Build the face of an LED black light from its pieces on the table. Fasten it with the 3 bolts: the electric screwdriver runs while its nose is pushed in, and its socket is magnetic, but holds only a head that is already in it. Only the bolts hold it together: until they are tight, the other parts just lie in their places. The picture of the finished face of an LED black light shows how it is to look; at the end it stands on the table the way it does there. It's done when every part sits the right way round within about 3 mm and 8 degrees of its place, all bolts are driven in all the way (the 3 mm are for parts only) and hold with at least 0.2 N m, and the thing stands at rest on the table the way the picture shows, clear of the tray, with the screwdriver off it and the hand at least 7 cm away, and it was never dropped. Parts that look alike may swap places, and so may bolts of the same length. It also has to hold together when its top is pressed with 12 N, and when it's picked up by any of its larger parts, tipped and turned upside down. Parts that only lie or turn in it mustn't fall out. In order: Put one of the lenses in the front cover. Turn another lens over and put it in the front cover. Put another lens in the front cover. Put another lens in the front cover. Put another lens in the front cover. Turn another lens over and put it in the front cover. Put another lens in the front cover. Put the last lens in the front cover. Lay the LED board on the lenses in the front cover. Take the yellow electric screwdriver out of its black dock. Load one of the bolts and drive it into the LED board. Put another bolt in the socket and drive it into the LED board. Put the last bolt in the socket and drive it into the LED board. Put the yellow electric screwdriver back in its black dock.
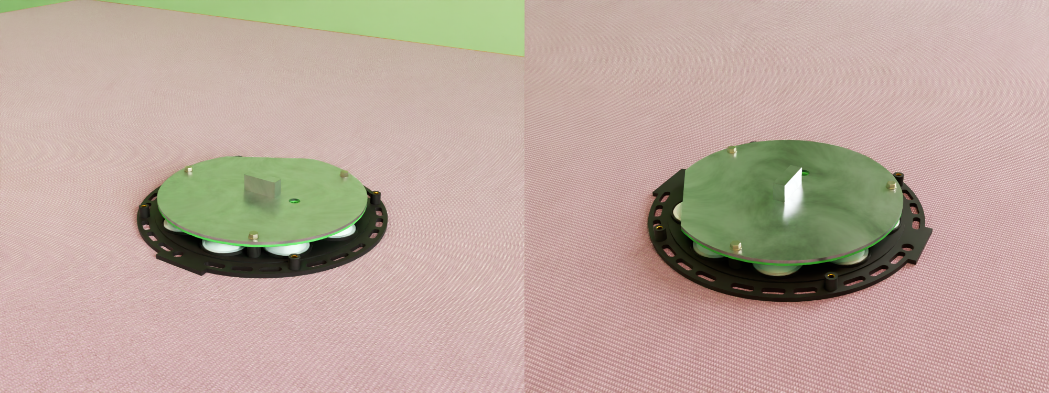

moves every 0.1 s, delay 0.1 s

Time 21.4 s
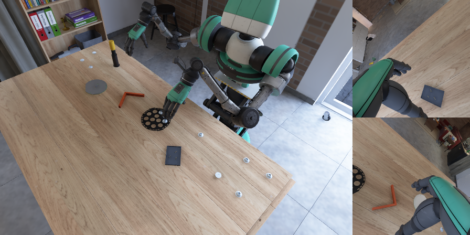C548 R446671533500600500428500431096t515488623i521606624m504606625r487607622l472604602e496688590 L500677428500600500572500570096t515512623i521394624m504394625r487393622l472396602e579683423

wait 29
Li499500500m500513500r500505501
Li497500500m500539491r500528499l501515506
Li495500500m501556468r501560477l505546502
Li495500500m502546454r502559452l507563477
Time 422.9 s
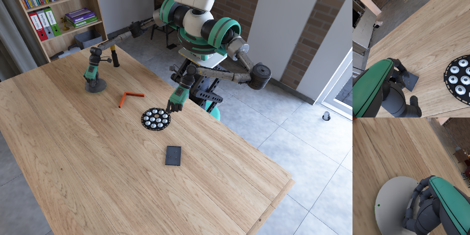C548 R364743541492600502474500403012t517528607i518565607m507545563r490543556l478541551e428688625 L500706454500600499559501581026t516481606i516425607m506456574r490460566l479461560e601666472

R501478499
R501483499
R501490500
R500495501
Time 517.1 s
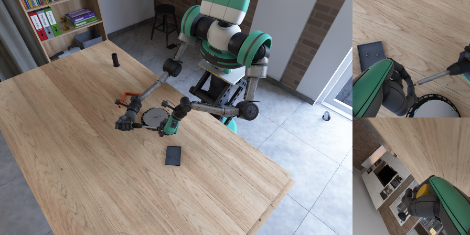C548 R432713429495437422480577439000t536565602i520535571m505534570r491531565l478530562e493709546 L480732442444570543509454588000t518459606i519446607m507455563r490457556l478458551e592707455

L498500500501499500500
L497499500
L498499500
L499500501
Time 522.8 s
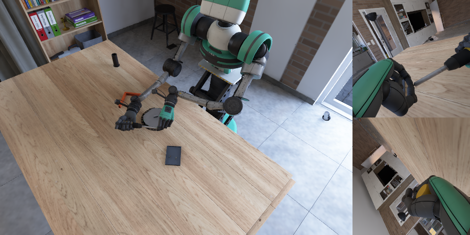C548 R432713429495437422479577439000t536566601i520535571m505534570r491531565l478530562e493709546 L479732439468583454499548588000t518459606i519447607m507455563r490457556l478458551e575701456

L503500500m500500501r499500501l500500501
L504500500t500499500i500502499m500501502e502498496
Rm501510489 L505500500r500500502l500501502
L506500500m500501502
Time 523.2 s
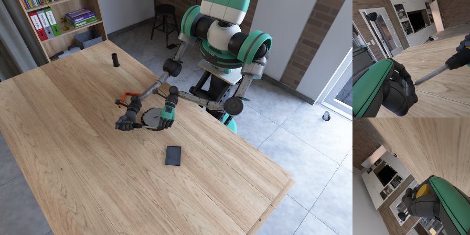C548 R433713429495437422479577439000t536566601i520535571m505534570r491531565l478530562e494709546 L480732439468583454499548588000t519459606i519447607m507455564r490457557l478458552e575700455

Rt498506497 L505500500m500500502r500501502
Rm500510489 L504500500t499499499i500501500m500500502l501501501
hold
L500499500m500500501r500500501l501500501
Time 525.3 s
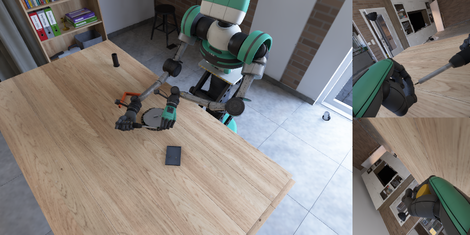C548 R432713429495437422480577439000t536565602i520535571m505534570r491531566l478530562e493709546 L481732439468583454499548588000t518459606i519448607m507456568r490459561l479459555e577700454

hold
hold
hold
hold
Rl500511483
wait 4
Rm501510489
hold
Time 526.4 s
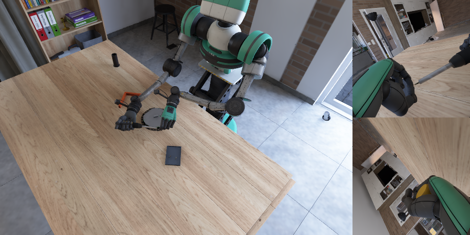C548 R432713429495437422480577439000t536565602i520535571m506534570r491531566l478530562e493709546 L481732439468583454499548588000t518459606i519448607m507456568r490459561l479459555e577700454

hold
hold
hold
Rm500510489
hold
Rr498512487
hold
hold
hold
Rm499510489
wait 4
Rr499512486
hold
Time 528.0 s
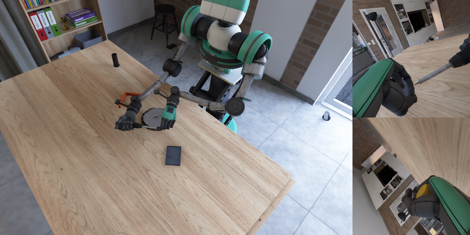C548 R432713429495437422480577439000t536565602i520535571m505534570r491531565l478530562e493709546 L481732439468583454499548588000t518459606i519448607m507456568r490459561l479459555e577700454

Rm500510489
hold
hold
Rt497507495
hold
hold
Rr499513487
Rm501510489
hold
Rt498506497
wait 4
Rm500510489
hold
Rt497506496
hold
Rm499510488
hold
hold
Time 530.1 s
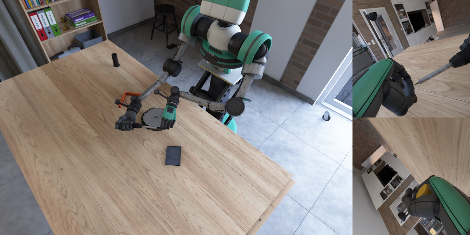C548 R432713429495437422480577439000t536565601i520535571m505534570r491531565l478530562e493709546 L481732439468583454499548588000t518459606i519448607m507456568r490459561l479459555e577700454

Rm500510489
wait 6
Rt497505497
hold
hold
hold
hold
hold
Rt498506497
hold
hold
hold
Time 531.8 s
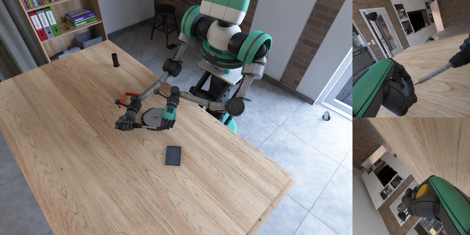C548 R432713429495437422480577439000t536565602i520535571m505534570r491531565l478530562e493709546 L481732439468583454499548588000t518459606i519448607m507456568r490459561l479459555e577700454

hold
hold
R495498500 L503496503500501500500t500501500i500499500m500500501l500501501
R488497500r499513488 L506491505501502500500t500504500i499496500m500500502r500501503l500500502
R486497500 L508482510502503500500t500507501i499493501m499499504r500502504l500500503
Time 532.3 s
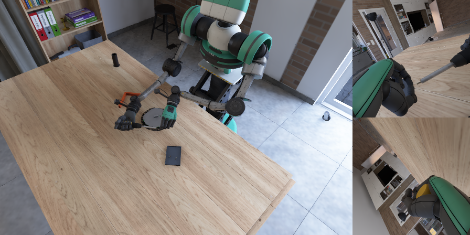C548 R431713429495437423480577439000t537565602i520535571m505534570r491531565l478530562e493709546 L482731440468583455500548588000t518459606i519447607m507456568r490459561l478460556e577700454

R488498500 L507472515503505499500i499494501l500500502
R491494503500500502500 L506464521504508499500m500500502r500500502l500500502e503491491
R496489506500499506500 L505460526505510499500t500502500i500498500m500500502r500499502l501501502
R501484511500498510500 L505468528506512499500
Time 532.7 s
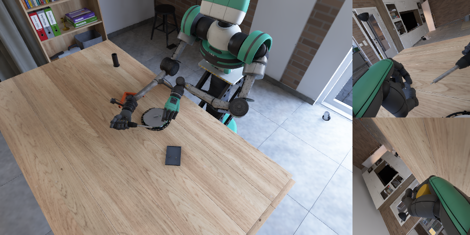C548 R426711431498436423477575438000t537565602i520535571m505534570r491531566l478530562e489706545 L485716449464586464510542590003t518466606i518440608m506456572r490460565l478460559e580697450

R504479515499498513500m501510489 L504482527507514499500r500500501
R505476517499497516500r499512487 L502494522508516499500m500501501
R506474518499497518500 L500502515509516499500
R509474519498497518500 L499509511509516499500e519497491
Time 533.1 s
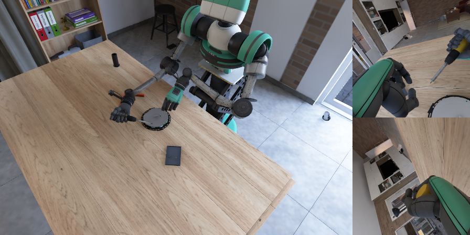C548 R429701438516437424462567436000t537565602i520535571m506534570r491531566l478530562e489710552 L485712459459590483531531590003t517466606i518440608m506456574r490460566l479461560e585697448

R512475519498497518500e497507520 L499512510509517499500
R515476518498497518500e492505524 L498514510509517499500
R517478518498497518500m500510490e492504525 L496516510509517499500
R520481519498497518500 L496520510509516499500
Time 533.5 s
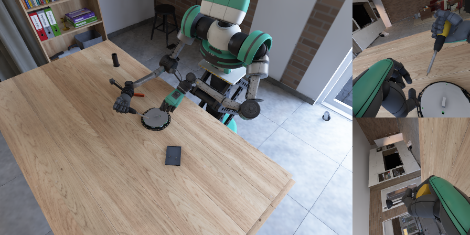C548 R435691446536442427449553433000t537565602i520535571m506534570r491531565l478530562e486713562 L484719465459591505553519582003t517466606i518440608m506456574r490460566l479461560e593696445

R523482519498496519500 L497521510509516499500
R526484522498496519500t497507496 L497522509509517499500
R528485527498497518500m499510489 L496521509509517499500
R530488529498497518500 L496522509509516499500
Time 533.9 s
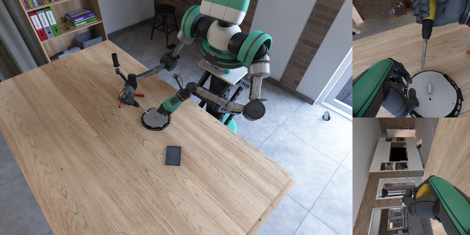C548 R445686454552451430440537429000t536565602i520535571m506534570r491531565l478530562e487715569 L483727469464590524570509570003t517466606i518440608m506456574r490460566l479461560e597696444

R533490528498496518500e507506528 L496522507508515499500
R537492526498496519500 L497521505506512499500
R541493524498496519500 L498519503504508499500
R543495524498496518500 L500518502503504500500
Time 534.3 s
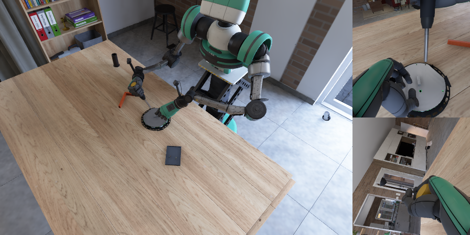C548 R463682468569468435436516425000t536565602i520535571m505534570r491531565l478530562e492718585 L481737473473587541584501555003t517466606i518440608m506456574r490460566l479461560e598695444

R544496524498497518500l499510484 L500516501
R543500522498497518500m500510489r498512487 L500511501500500500500
R539505519498496518500 L500504501
R530511515498497514500
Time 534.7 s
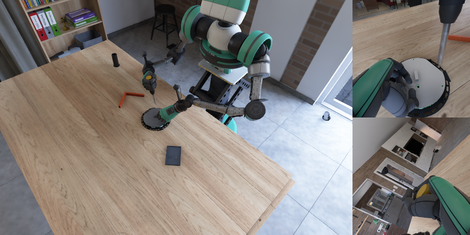C548 R480683477577483438437499422000t536565602i520535571m505534570r491531565l478530562e497720594 L481741474473586542584500554003t517466606i518440608m506456574r490460566l479461560e598697445

R520516512499498508500
R511517507500499504500
R505515503
R501510501
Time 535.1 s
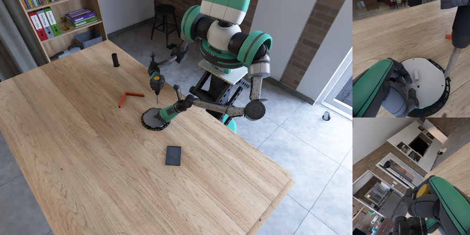C548 R488690481579491440439491421000t536565602i520535571m505534570r491531565l478530562e503721600 L481742474473587542584500554003t517466606i518440608m506456574r490460566l479461560e598697445

Rr499512487l500511483
R500500500500499501500
hold
hold
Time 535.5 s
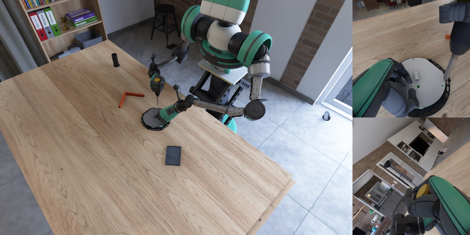C548 R488692481580491441440490421000t536565602i520535571m505534570r491531565l478530562e505721600 L481742473473587542584500554003t517466606i518440608m506456574r490460566l479461560e598697445

R500499500m501510489
hold
Rl500511483
Rm500510489
Rt498506496
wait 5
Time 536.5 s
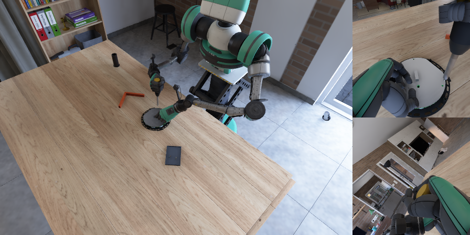C548 R488692481580491441440490421000t537565602i520535571m506534570r491531565l478530562e505721600 L481742474473587542584500554003t517466606i518440608m506456574r490460566l479461560e598697445

hold
Rl500511484
hold
Rr499513487
hold
Rm499510489
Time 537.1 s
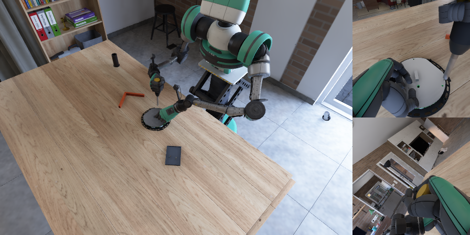C548 R488692481580491441440490421000t537565602i520535571m506534570r491531565l478530562e505721600 L481742473473587542584500554003t517466606i518440608m506456574r490460566l479461560e598697445

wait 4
R501500500m500510489 L501501500
R501504501t497506497 L502504500
R501507501 L503506501
R501506501 L502507501
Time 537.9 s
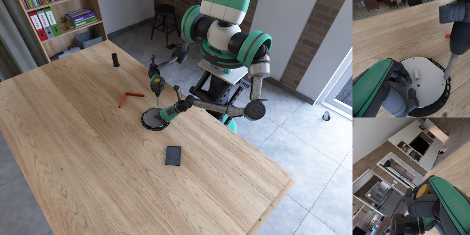C548 R488693481580491441440490421000t536565602i520535571m505534570r491531565l478530562e506722600 L482743474473587542584500554003t517466606i518440608m506456574r490460566l479461560e599697445

R502504500 L501506500
R501502500
hold
hold
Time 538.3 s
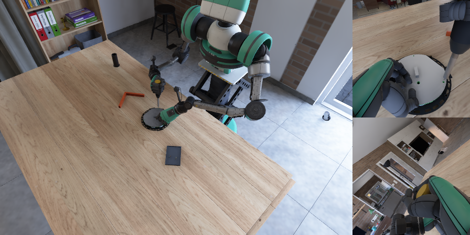C548 R488695481580491441440490421000t536565602i520535571m505534570r491531565l478530562e507722600 L482745474473587542584500554003t517466606i518440608m506456574r490460566l479461560e599698446

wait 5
Rm501510489
hold
hold
hold
Rm500510489
hold
hold
Rt498506496
hold
hold
Ri502508485
hold
Rm499510489
hold
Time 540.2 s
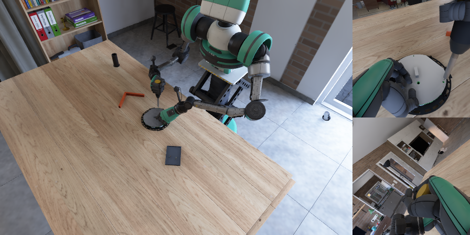C548 R488695481580491441440490421000t537565602i520535571m505534570r491531565l478530562e507722600 L482745474473587542584500554003t517466606i518440608m506456574r490460566l479461560e599698446

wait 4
Rm500510489
R498499501500501500500
R495500502499500498500
R495501502499500497500
R498502501t497506497
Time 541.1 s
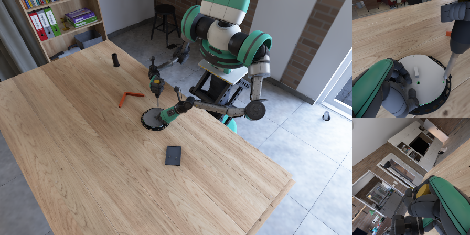C548 R487695482580488441439491421000t537565602i520535571m505534570r491531565l478530562e507722599 L482745474473587542584500554003t517466606i518440608m506456574r490460566l479461560e599698446

R501502500
R501501500
R501501500
hold
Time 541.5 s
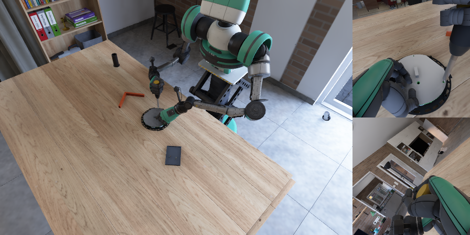C548 R487696482579487440439491421000t536565602i520535571m505534570r491531565l478530562e508722599 L482745474473587542584500554003t517466606i518440608m506456574r490460566l479461560e599698446

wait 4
Rm501510489
hold
hold
hold
Rm500510489
hold
hold
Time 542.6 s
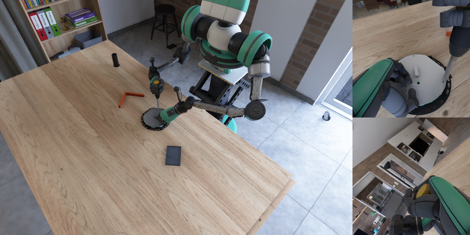C548 R487696482579487440439491421000t536565602i520535571m506534570r491531565l478530562e508722599 L482745474473587542584500554003t517466606i518440608m506456574r490460566l479461560e599698446

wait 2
Ri502508484
hold
Rm499510489
Rt497505496
Rt497504497
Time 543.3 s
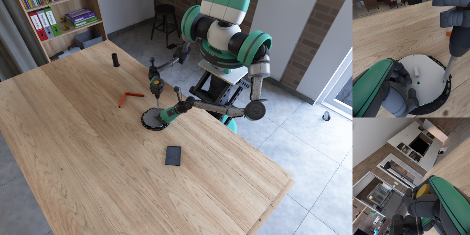C548 R487696482579487440439491421000t536565602i520535571m505534570r491531565l478530562e508722599 L482745474473587542584500554003t517466606i518440608m506456574r490460566l479461560e599698446

Rt497503498
Rt498501500
hold
Rt498501500
Rm500510489
hold
